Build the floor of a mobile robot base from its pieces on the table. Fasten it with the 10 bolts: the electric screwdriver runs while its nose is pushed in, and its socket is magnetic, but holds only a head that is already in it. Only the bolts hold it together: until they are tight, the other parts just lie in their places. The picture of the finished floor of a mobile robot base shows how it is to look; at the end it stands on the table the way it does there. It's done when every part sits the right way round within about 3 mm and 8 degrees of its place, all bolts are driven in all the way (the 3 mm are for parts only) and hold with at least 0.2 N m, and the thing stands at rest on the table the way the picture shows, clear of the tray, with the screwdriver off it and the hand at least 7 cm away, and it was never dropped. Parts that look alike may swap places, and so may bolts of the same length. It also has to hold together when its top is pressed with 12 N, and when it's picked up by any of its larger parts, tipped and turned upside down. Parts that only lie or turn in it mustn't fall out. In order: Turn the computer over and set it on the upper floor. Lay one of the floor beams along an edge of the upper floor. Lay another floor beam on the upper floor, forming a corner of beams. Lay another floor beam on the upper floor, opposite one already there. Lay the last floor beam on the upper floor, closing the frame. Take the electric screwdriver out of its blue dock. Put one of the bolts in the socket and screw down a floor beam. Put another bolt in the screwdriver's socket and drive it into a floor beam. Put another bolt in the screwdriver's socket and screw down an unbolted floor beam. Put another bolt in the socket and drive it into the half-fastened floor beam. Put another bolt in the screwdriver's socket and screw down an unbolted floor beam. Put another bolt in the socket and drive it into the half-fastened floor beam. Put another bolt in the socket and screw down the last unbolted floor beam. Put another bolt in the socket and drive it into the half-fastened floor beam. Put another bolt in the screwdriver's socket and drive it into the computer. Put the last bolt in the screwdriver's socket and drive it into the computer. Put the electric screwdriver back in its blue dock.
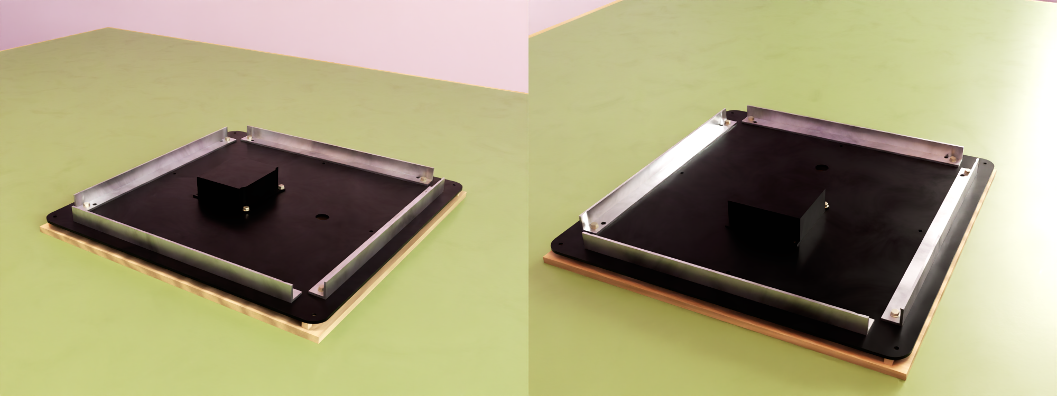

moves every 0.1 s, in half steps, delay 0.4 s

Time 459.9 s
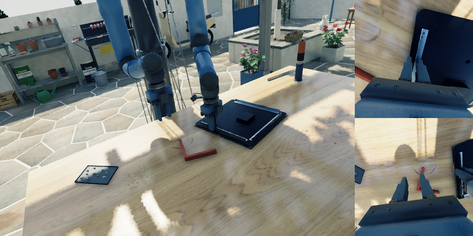C529 R466614452500600501585500552033e426571519 L517645467500600500574500567015e517565544

L500500500
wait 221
L500494500
L500482500
L501466502
L501446502
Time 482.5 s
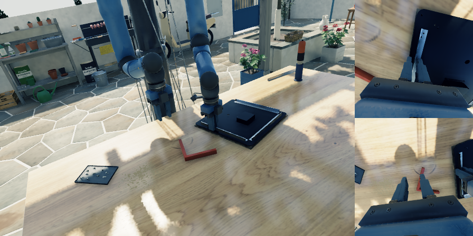C529 R466614452500600501585500552033e426571519 L517645467500600500574500567015e517565544

L512444517500496500500
L534458541500490500500
L553476559500484500500
L564490571500480500500
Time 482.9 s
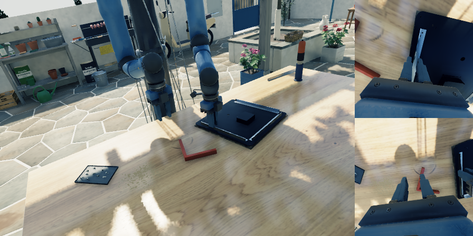C529 R466614452500600501585499552033e426571519 L517637467500600500574500567015e517565546

L566500576502478499500
L569504579502478499500
L569504579502480499500
L568502577500480500500
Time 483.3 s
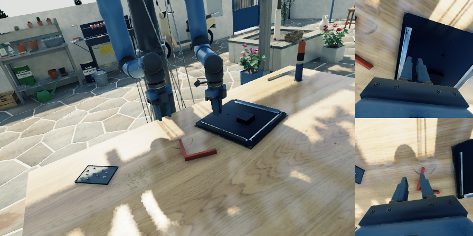C529 R466614452500600501585499552033e426571519 L527631478500600499566501575015e519569558

L568502575500478500500
L566502578502478499500
L569502579501480497503
L572502580501480497500
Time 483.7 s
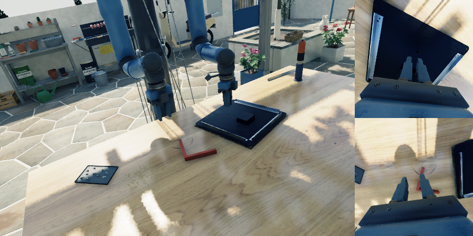C529 R466614452500600501585499552033e426571519 L542631496499600500553501585015e518571572

L571502579502478499500
L568500575502478499500
L568500575501480497500
L571500574501480497500
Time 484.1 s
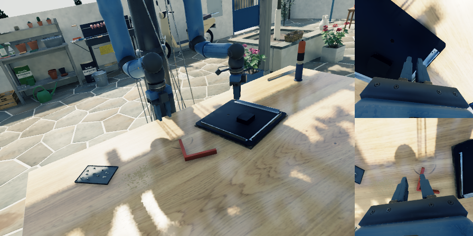C529 R466614452500600501585499552033e426571519 L558631514499600500539500592015e514571580

L571502574501478497500
L570504575502478499500
L570504577502480499500
L568504577501480497500
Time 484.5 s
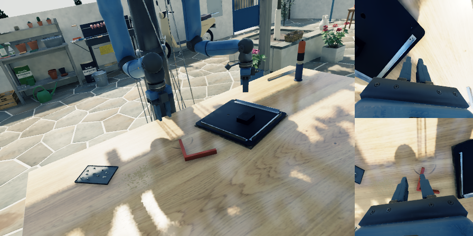C529 R466614452500600501585499552033e426571519 L573631530499600500523500597018e511571581

L568502575501478497500
L569500573502478499500
L569500573502480499500
L571502572502480499500
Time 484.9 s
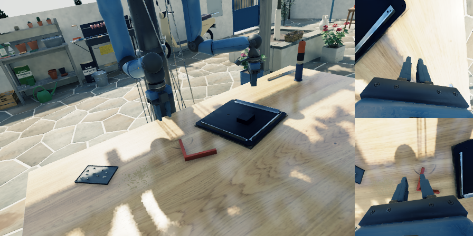C529 R466614452500600501585499552033e426571519 L587632547499600500507500600018e514571578

L571502572502478499500
L571502572502478499500
L573502573500480500500
L574500575500480500500
